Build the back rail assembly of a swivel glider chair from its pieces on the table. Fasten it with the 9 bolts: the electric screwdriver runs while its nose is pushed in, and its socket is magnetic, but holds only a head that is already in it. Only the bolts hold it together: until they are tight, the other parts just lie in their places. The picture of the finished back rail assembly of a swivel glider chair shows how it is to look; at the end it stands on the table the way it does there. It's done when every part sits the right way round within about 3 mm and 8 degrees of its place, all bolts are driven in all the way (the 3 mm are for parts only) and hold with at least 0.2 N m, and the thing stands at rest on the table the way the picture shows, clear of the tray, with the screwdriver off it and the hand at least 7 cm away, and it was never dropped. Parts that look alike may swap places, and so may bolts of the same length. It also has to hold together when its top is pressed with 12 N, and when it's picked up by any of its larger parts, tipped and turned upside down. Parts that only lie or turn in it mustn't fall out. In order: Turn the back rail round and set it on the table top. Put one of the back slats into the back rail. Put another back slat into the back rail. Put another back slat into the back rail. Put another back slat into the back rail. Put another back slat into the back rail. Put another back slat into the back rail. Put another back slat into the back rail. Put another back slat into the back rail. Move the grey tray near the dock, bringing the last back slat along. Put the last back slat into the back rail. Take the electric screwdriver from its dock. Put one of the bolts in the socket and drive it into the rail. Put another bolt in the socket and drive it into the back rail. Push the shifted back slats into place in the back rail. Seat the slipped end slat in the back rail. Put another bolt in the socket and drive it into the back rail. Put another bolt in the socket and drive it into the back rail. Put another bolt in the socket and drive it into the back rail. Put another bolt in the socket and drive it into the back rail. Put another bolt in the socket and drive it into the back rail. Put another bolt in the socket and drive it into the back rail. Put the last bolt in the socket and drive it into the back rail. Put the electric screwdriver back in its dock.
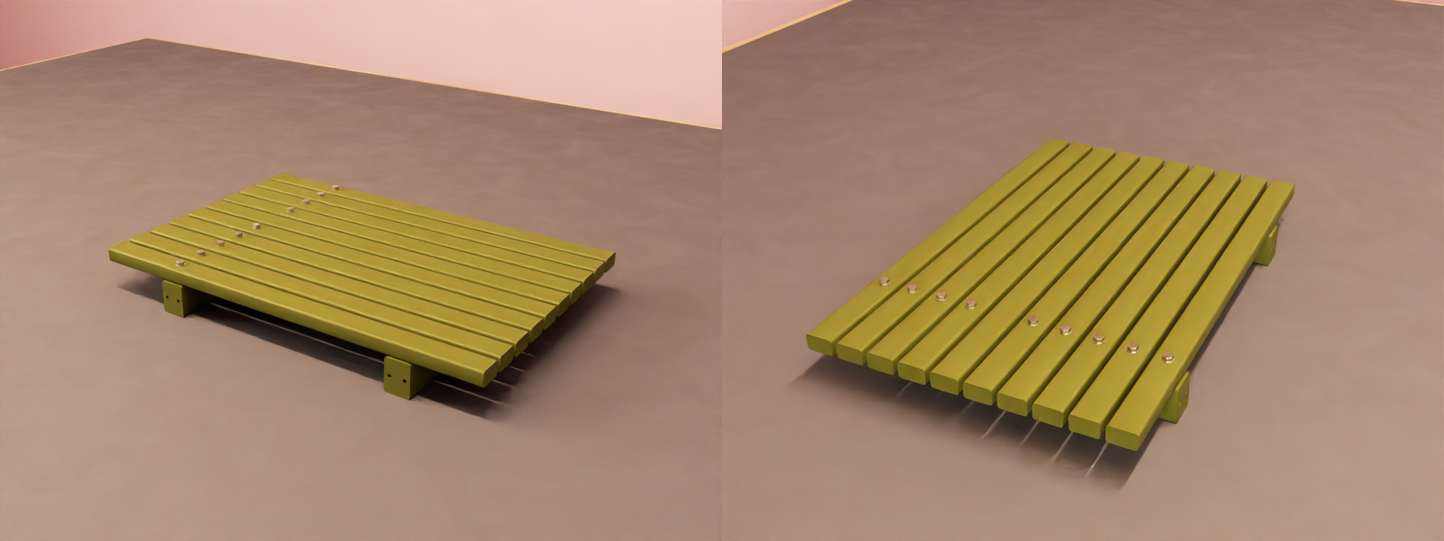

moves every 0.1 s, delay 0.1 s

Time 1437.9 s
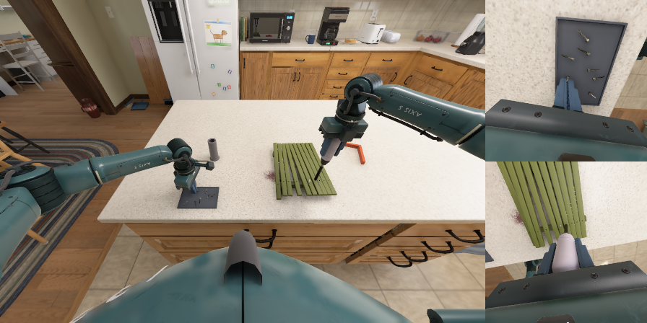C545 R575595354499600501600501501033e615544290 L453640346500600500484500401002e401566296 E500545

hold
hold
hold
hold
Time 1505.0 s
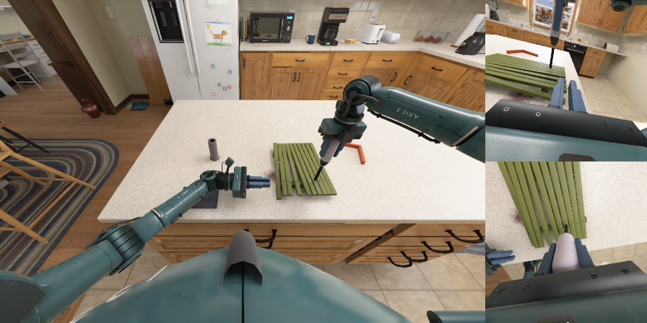C545 R575596354500600501600500503033e615545290 L527618341600500497497500400011e431602282 E500545

R500506500
R500506500
hold
hold
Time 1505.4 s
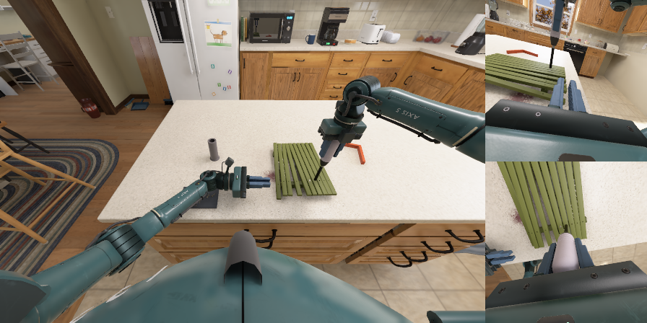C545 R575597354500600501600500503033e615545290 L527618341600500497497500400011e431602282 E500545

Re500515499
hold
hold
hold
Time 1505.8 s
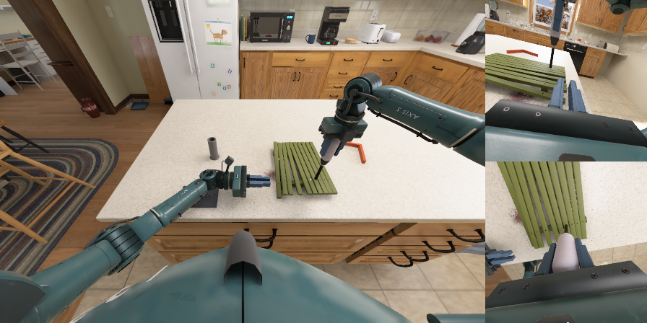C545 R575595354500600501600500503033e615547290 L527616341600500497497500400011e430602282 E500545

hold
R501506500
hold
hold
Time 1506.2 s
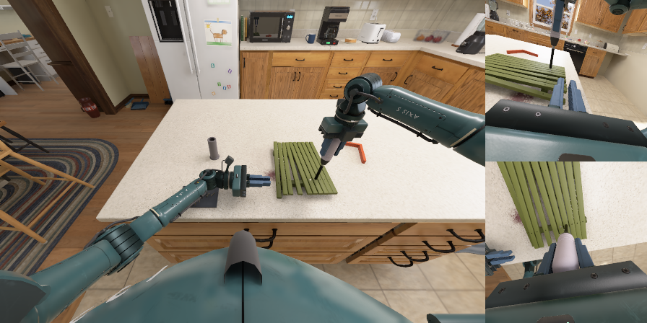C545 R575595354500600501600500503033e615547290 L527616342600500497497500400011e430602282 E500545

hold
R500506499
hold
hold
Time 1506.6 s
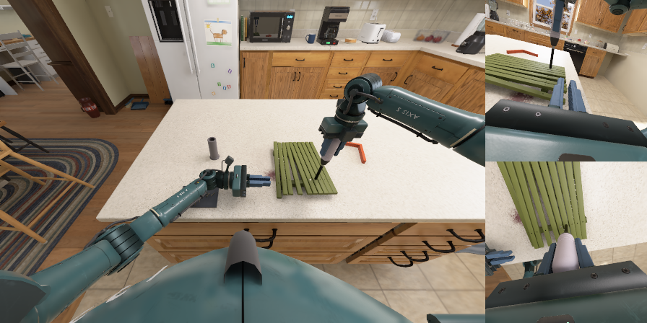C545 R575595354500600502600500503033e615547290 L527616342600500497497500400011e430602282 E500545

hold
R501506500
hold
hold
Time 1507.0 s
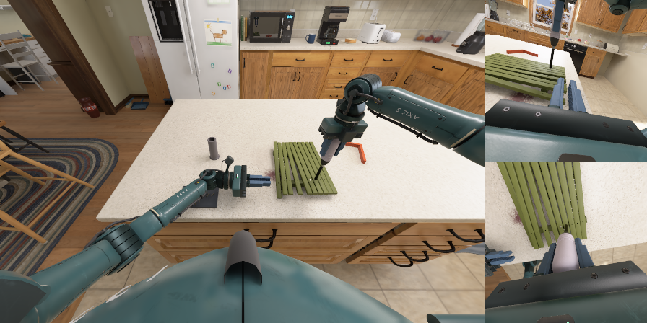C545 R575596354500600501600500503033e615547290 L527616342600500497497500400011e430602282 E500545

hold
hold
R500506500
hold
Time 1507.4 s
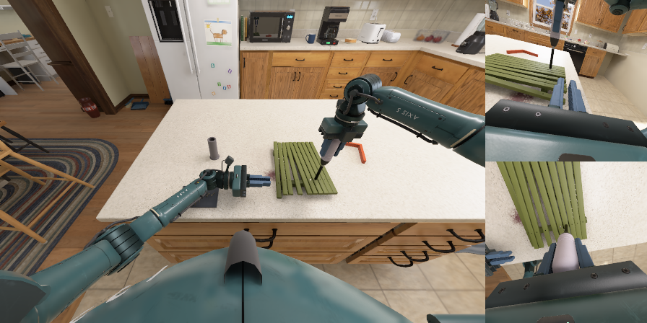C545 R575596354500600501600500503033e615547290 L527616341600500497497500400011e430602282 E500545

hold
hold
hold
R501506499
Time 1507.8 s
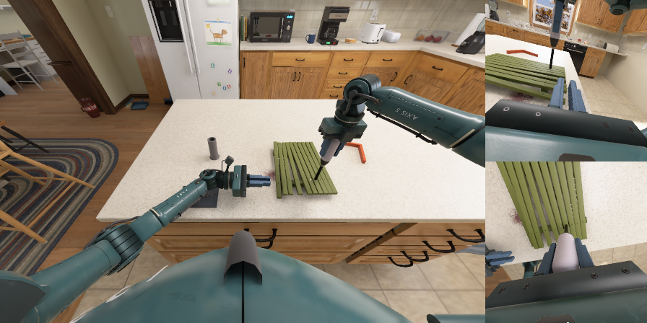C545 R575596354500600501600500503033e615547290 L527616342600500497497500400011e430602282 E500545

hold
hold
hold
R500506500
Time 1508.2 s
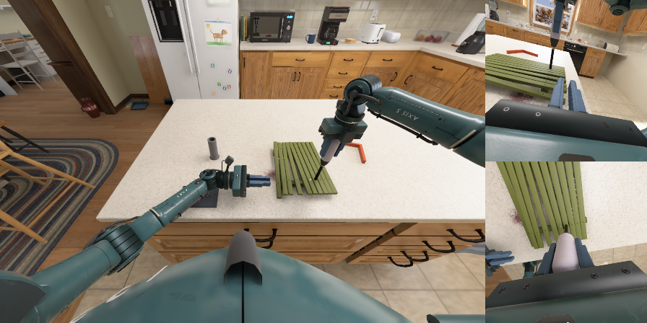C545 R575596354500600502600500503033e615547290 L527616342600500497497500400011e430602282 E500545

hold
hold
hold
hold
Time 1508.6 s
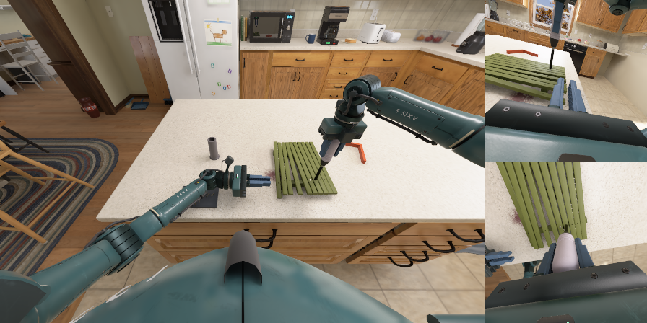C545 R575596354500600501600500503033e615547290 L527616342600500497497500400011e430602282 E500545

hold
hold
hold
R501506500
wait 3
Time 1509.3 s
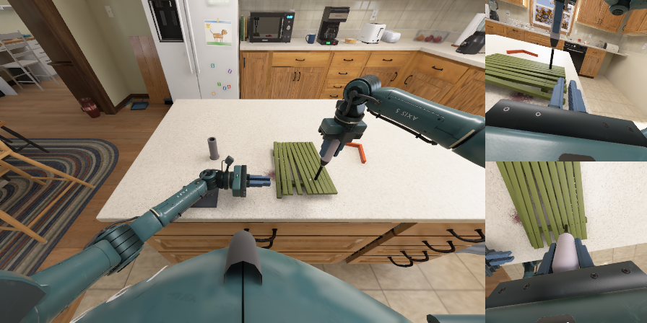C545 R575596354500600501600500503033e615547290 L527616342600500497497500400011e430602282 E500545

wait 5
R501503500
R501499500
R501495500
R501493500
R501493500
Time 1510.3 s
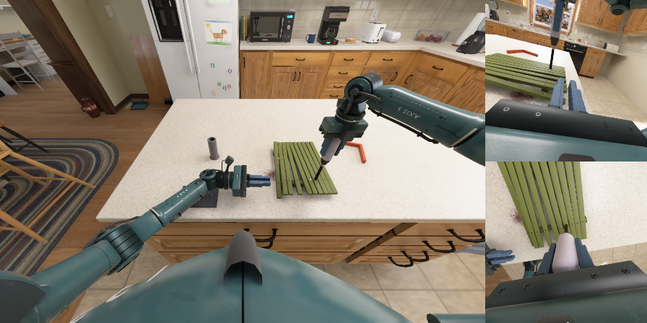C545 R575595354499600501600501503033e615547289 L527616341600500497497500400011e430602282 E500545

R500494500500500499500
hold
hold
hold
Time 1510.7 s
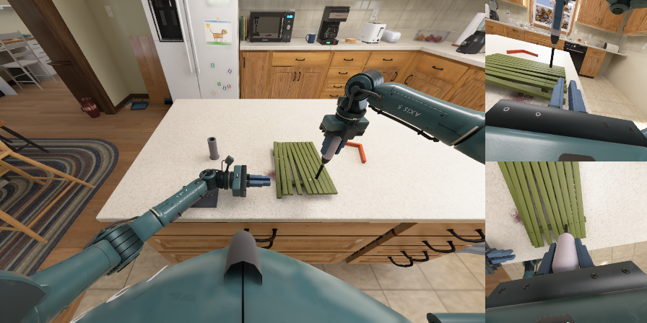C545 R575594354500600501600500503033e615546290 L527616341600500497497500400011e430602282 E500545

hold
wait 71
R500498500 L499500500499500501500
R500493500 L492501498493503507500
R500487500 L482503495486507514505
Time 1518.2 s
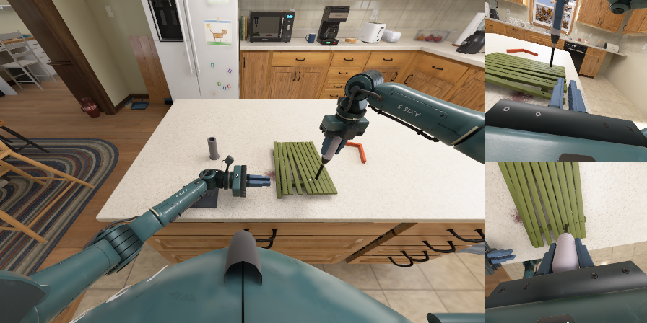C545 R575593354500600501600500503033e615546290 L526616341600502496496498400011e430602282 E500545

R500481500 L475503493481509519500
R501478500 L471503492478508523500
R500477499 L470503492477505525500
R499477499 L470504493477502527500
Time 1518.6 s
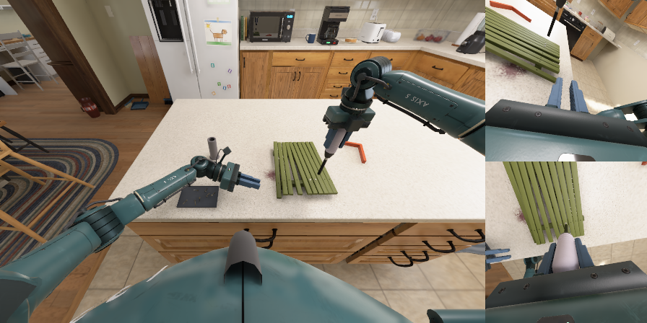C545 R575585354500600501600500503033e614543291 L514618338593531479492463407016e417589291 E500545

R499480500 L471504494479498528500
R500485500 L471504494481495528505
R500491499 L470503495482491529500
L470502496484488529500
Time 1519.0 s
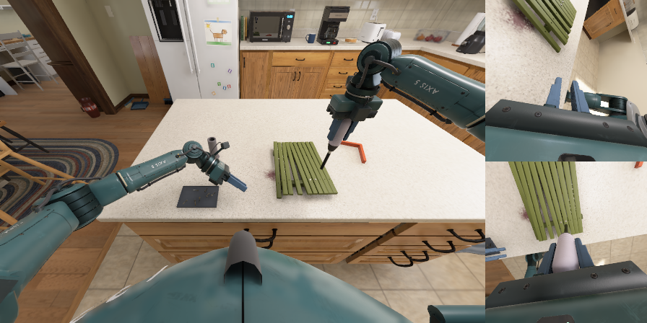C545 R575578354500600501600500503033e614540291 L501620335575559472519439423021e409576296 E500545

L471502496486485528500
L471503496488482528500
L471502497490480527500
L472502498492478526500
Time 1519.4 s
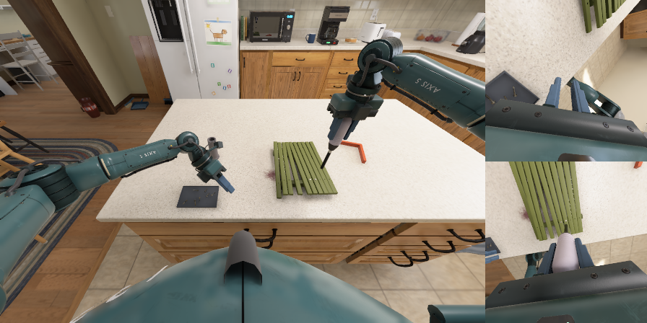C545 R575578354500600501600500503033e614540291 L490621334556579475556442441021e405567298 E500545

L472502498494476524500
L473501498496474523500
R500499500 L473500499498473522500
L474499499500472521500
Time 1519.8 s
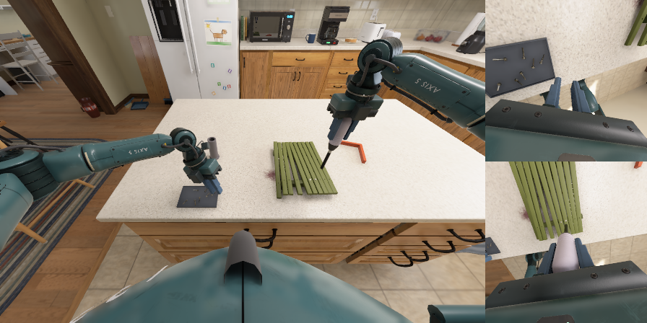C545 R575578354500600501600500503033e614540291 L478622333533593484589464472021e401558298 E500545

L474500498502471519500
L474500498503470518500e495485499
L477499498503473516500
L481498499503477513500
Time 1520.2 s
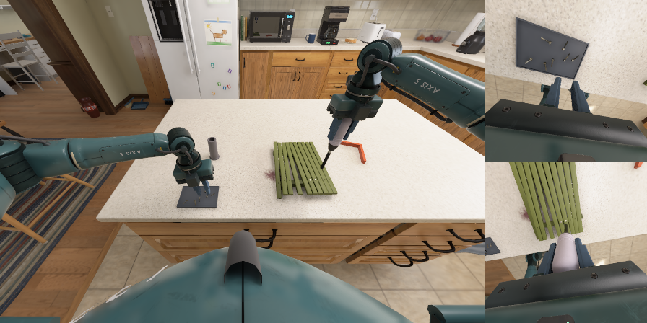C545 R575579354500600501600500503033e614540291 L466622333507600497598493517021e398551298 E500545

L489500499502486508500
L496500499501495503500
hold
hold
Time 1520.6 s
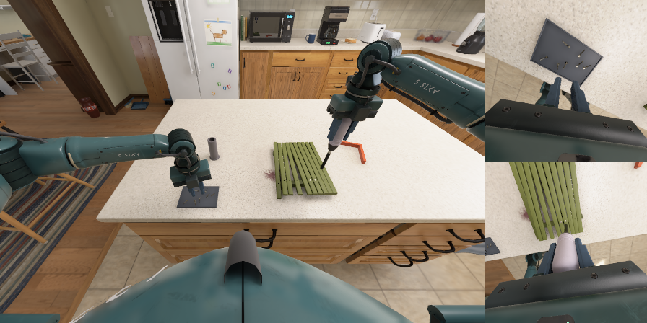C545 R575579354500600501600500503033e614540291 L463622332500600500596500529021e398550298 E500545

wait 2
B501496497
B501490492
B502484486
B502479481
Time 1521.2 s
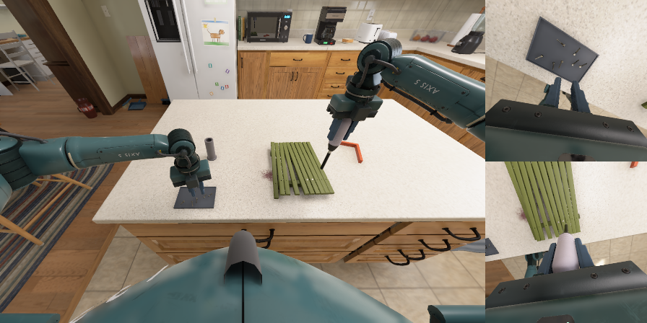C545 R575579354500600501600500503033e613540292 L463622332501600500596499529021e397550297 E500545

B503474477
B503470474
B504467472
B504465470
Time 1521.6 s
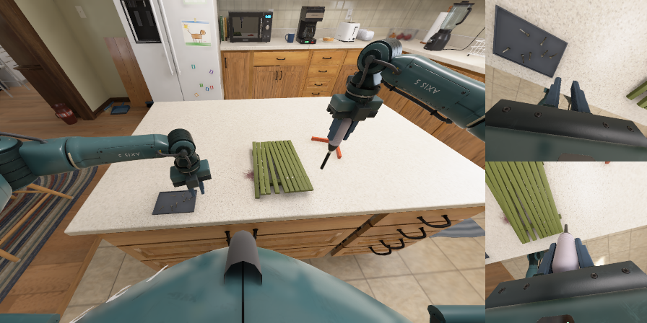C545 R575579354500600501600500503033e614540291 L463622332501600500596500529021e398550298 E500545

B504464468
B504465468
B504465469
B503467472
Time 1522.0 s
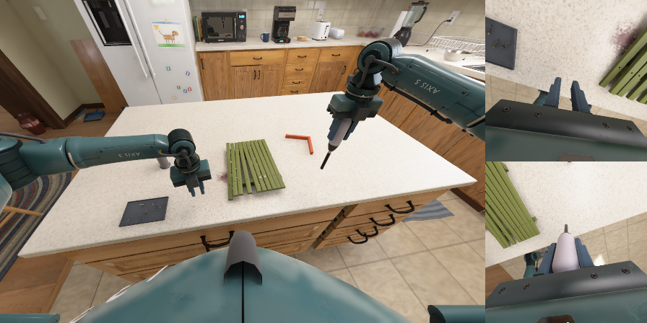C545 R575579354500600501600500503033e611541292 L463622332500600500596500529021e395550296 E500545

B503470475
B503475478
L499500500 B503479481
B502485486
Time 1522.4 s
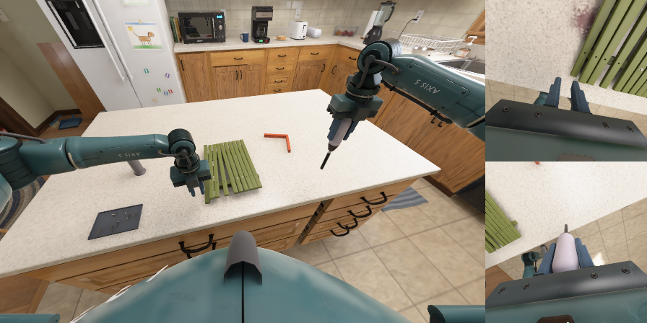C545 R575579354500600501600500503033e612541292 L463622332500600500596500529021e396550297 E500545

B501490491
hold
L499500500
hold
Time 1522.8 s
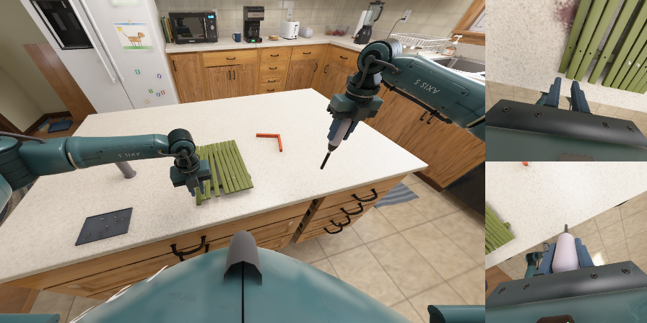C545 R575579354500600501600500503033e614541291 L463622332500600500596500529021e398550298 E500545

hold
hold
hold
hold
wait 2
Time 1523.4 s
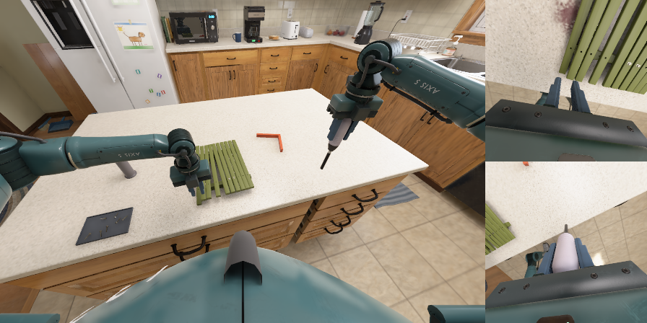C545 R575579354500600501600500503033e614540291 L463622332501600500596500529021e398550298 E500545

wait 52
L499501500
L492507499
L484515498500499500500
L483520498
L488520499
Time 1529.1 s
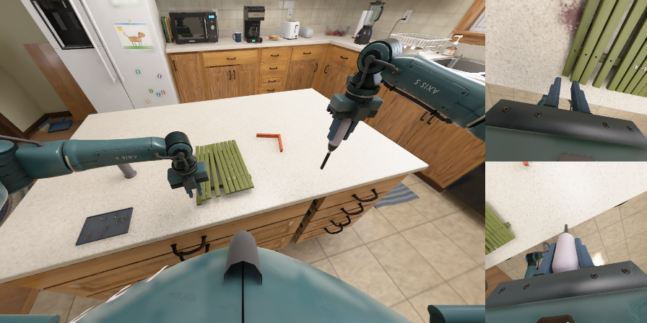C545 R575579354500600501600500503033e614540291 L460625332501600500596500530021e396551296 E500545

L496516500
L502511501
L506506501
L507502502
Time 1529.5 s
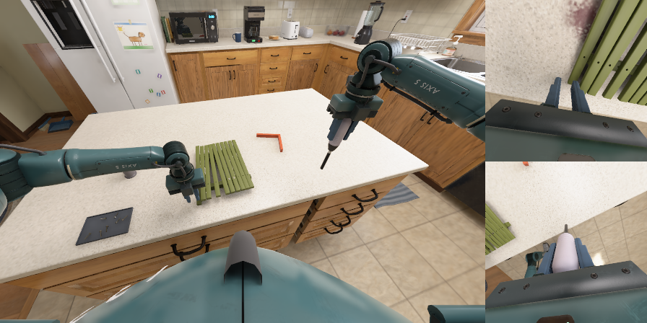C545 R575579354500600501600500503033e614540291 L457632332501600500595500530021e396555295 E500545

L508500503
L508500503
L508500502
L508500502
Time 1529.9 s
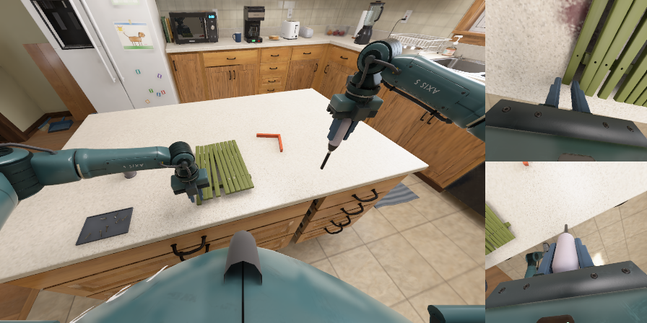C545 R575579354500600501600500503033e614540291 L461633333500600500595500530020e399555297 E500545

L508499502
L507499502
L506499502
L505500501
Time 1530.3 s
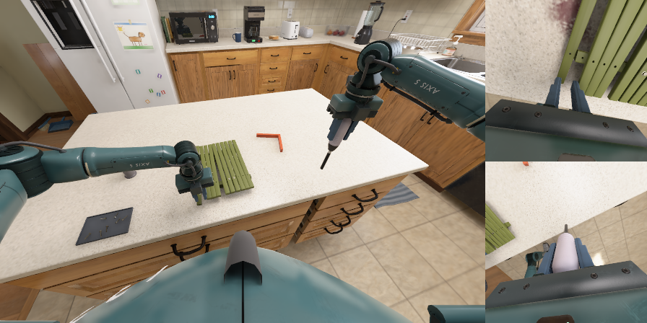C545 R575579354500600501600500503033e614540291 L464632334500600500595500530020e401556299 E500545

L505500501
L504500501
hold
hold
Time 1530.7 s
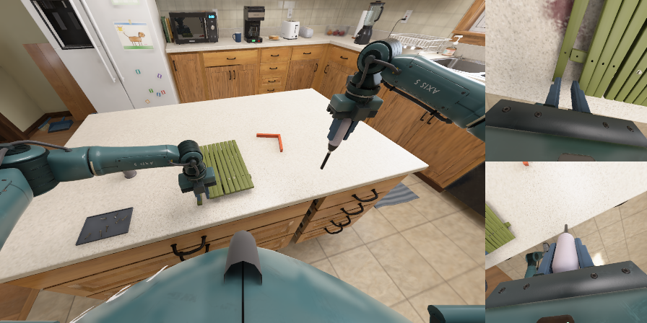C545 R575579354500600501600500503033e614540291 L466632334501600500595500530020e402556300 E500545

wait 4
L498497499
L495494498
L492491497500501500505
L490488496500504500500
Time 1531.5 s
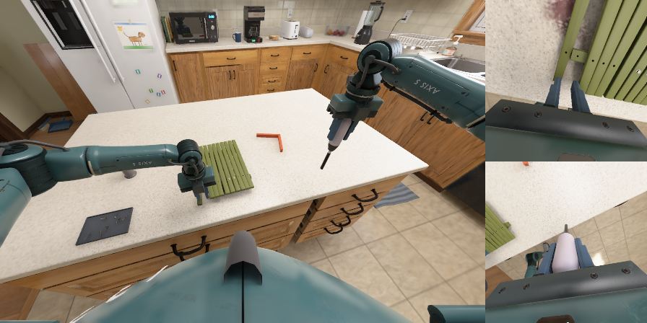C545 R575579354500600501600500503033e614540291 L465631334501600500595500530021e401555299 E500545

L489490495500508500508
L488495494500510500500
L491498495500508500500
hold
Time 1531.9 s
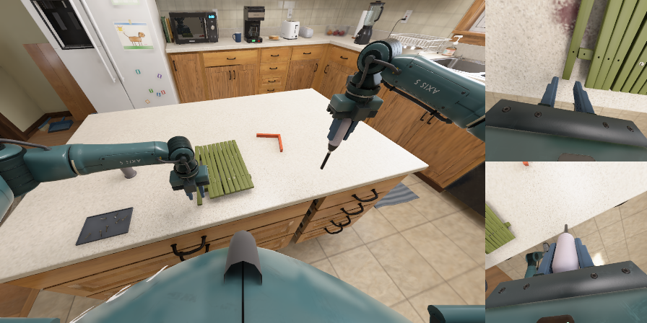C545 R575579354500600501600500503033e614540291 L460627332501600500598499519030e396553296 E500545

L499500499
hold
hold
hold
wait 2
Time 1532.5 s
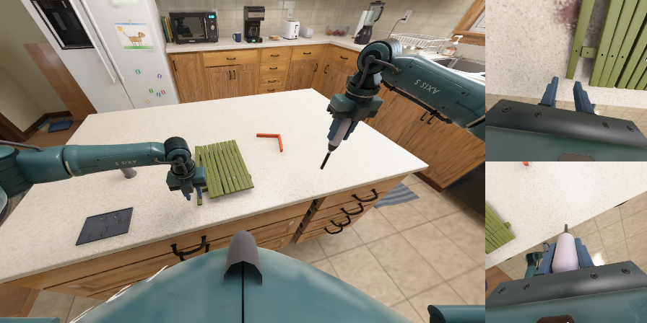C545 R575579354500600501600500503033e614540291 L459627332501600500599499517030e395553295 E500545

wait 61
L500502501501500501503
L502507502505498501500
L504512503507497501495
L505514503506498501500e505504503
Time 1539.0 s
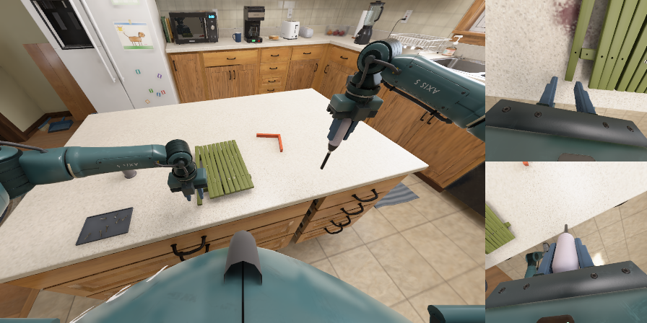C545 R575579354500600501600500503033e614540291 L460629332499600504598500519033e396553296 E500545

L504515502505499501500
L502514501
L500513500
L499512500
